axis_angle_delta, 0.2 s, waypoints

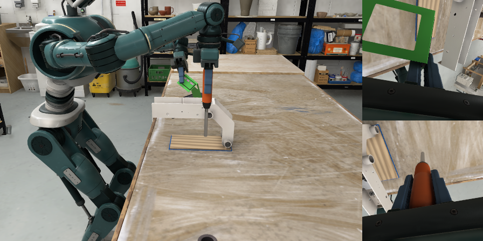R 534 -334 294, 0 0 -100, 1 -100 0, 29. L 444 89 193, 7 -69 -72, -17 -72 68, 7. Base. Camera 487 -1218 560, -3 92 -39, 100 4 0

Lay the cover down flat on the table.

right position: 0.0 0.0 0.1; gripper: 0.0
left position: -2.6 -1.1 -1.8; rotation: -0.01 -0.56 -0.83 13.5; gripper: 0.0
base: 0.0 0.0 0.0
